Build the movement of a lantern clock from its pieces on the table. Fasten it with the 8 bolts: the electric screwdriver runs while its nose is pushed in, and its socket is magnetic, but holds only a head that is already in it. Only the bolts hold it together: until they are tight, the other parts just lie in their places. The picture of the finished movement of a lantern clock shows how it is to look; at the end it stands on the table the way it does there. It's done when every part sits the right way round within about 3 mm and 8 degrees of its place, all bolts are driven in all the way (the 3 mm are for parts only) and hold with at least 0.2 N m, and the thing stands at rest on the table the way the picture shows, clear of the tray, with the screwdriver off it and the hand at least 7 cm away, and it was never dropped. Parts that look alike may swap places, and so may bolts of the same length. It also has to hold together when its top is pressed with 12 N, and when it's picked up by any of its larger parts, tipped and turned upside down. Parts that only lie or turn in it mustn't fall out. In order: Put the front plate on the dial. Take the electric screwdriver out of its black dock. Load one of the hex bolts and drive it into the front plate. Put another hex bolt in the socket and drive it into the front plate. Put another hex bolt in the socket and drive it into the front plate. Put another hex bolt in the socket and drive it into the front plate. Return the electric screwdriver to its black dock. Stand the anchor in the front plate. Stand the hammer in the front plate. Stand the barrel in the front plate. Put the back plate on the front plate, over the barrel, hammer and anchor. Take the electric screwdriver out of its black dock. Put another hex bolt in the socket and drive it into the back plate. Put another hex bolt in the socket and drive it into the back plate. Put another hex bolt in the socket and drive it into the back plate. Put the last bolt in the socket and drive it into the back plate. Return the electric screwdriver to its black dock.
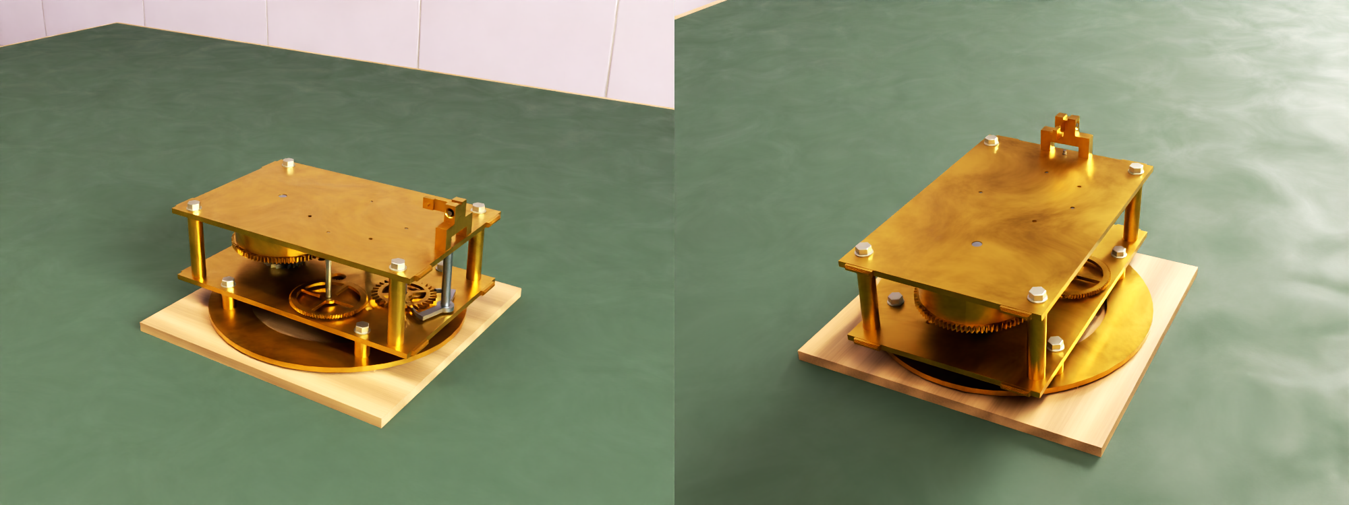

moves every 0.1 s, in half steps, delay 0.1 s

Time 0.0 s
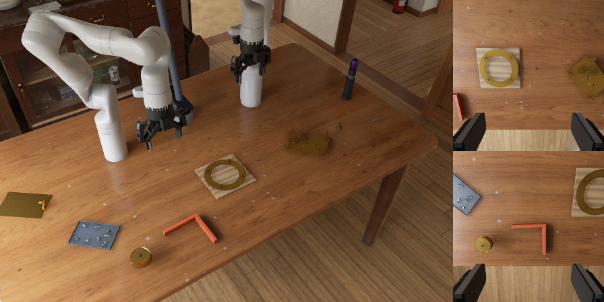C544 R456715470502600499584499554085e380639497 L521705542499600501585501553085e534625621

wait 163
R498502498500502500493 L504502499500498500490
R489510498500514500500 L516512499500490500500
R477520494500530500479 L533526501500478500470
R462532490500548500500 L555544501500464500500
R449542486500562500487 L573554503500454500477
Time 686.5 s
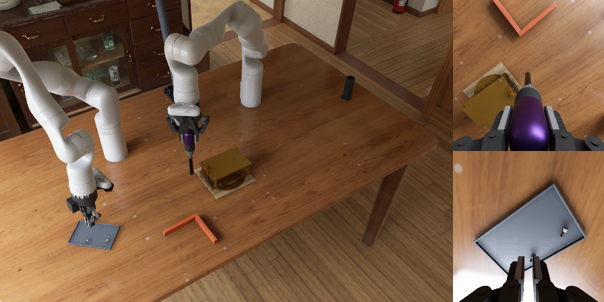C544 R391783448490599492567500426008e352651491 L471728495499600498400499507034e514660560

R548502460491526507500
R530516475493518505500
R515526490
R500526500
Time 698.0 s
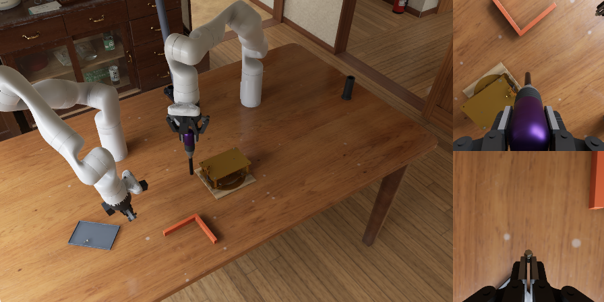C544 R425785462517595527561511422002e350672471 L471728495499600498400499507034e514660560

R584498560534488462500e471608448
R584500560532488460500
R584500558532490460500
R586496557530490459500
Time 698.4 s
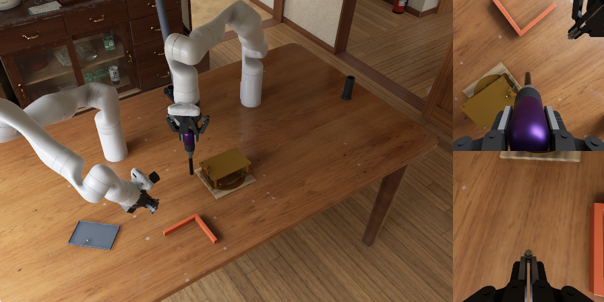C544 R444784475537578550571511431002e346694461 L471728495499600498400499507034e514660560

R586492555530492459500
R582492556528494459500
R573496551525494464500
R559496539520496471500
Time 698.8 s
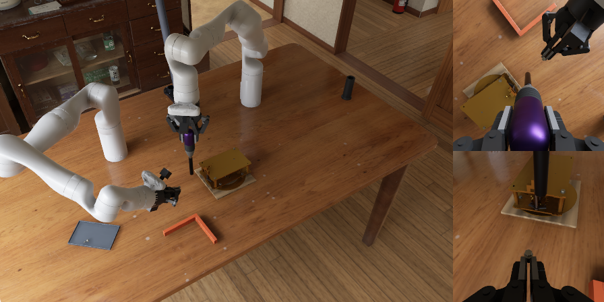C544 R462783488553553567577503436002e347720455 L471728495499600498400499507034e514660560

R541496526515498479500
R520498511
hold
hold
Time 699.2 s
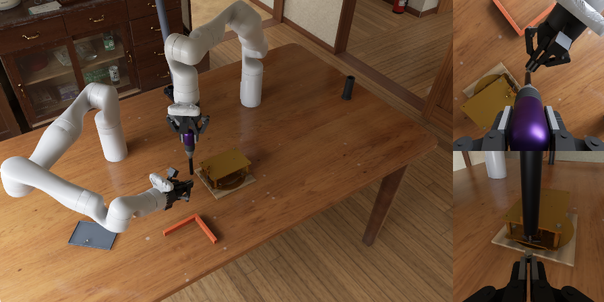C544 R470782493557540571578499438002e349729454 L471728495499600498400499507034e514660560

hold
hold
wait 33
L498506500
L498518500e512502496
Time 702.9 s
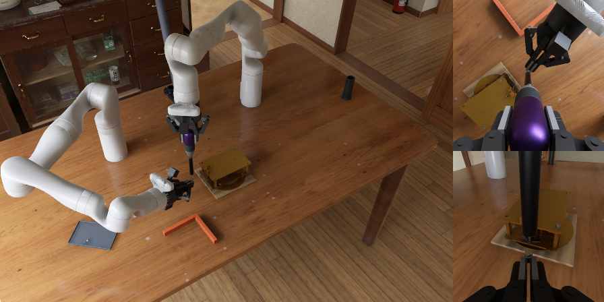C544 R470782493557540571578499438002e349729454 L471728495499600498400499507034e514660560

L500528500
L502528500
L500520500
L498512500
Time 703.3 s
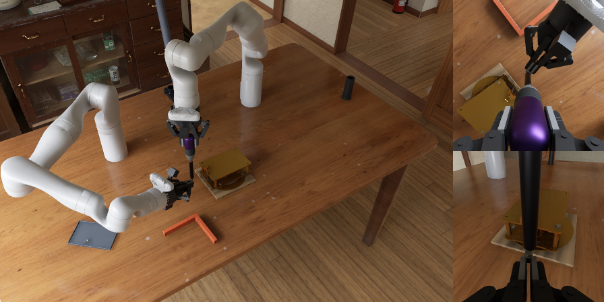C544 R470782493557540571578499438002e349729454 L471734495499600499400499506034e516660559

L500506500
hold
L500502498498494500500
L500504498498482500500
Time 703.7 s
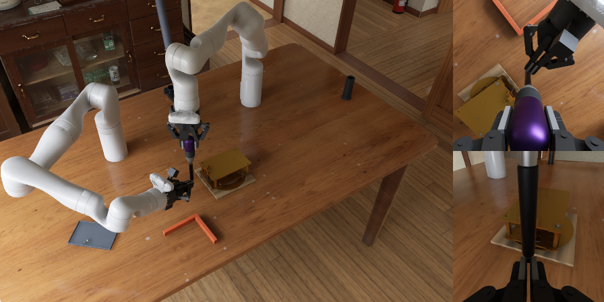C544 R470782493557540571578499438002e349729454 L471735495499600499400499506034e517660559

L500504498500466500500
L500504500500448500500e478486518
L498504500498436500500e464476528
L498502500498430498500e455476534
